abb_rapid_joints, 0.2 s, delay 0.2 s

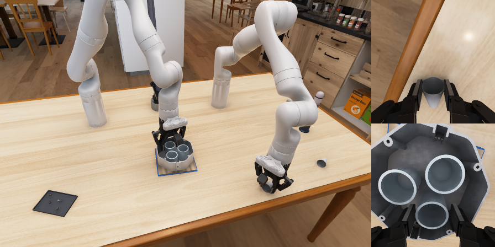R joints 44 36 2 107 -2 37 -32, 379 -33 823, 0 0 -100, 16 -99 0, 53. L joints 5 54 -2 73 3 52 55, 647 266 794, 0 0 -100, -89 -45 0, 33. Camera 1028 -170 1438, -76 24 -61, 28 96 2
T_ROB_R: MoveAbsJ [43.9,36.5,1.7,107.0,-2.0,36.9,-31.5], vmax, fine, tool0;
T_ROB_R: g_MoveTo 53.4;
T_ROB_L: MoveAbsJ [5.0,54.1,-2.4,73.4,2.8,52.5,55.0], vmax, fine, tool0;
T_ROB_L: g_MoveTo 32.8;

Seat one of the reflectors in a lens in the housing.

T_ROB_R: MoveAbsJ [44.1,35.4,1.8,106.6,-1.9,38.3,-31.7], vmax, fine, tool0;
T_ROB_L: MoveAbsJ [4.6,53.2,-2.8,73.3,2.5,53.5,55.4], vmax, fine, tool0;
T_ROB_L: g_MoveTo 24.1;
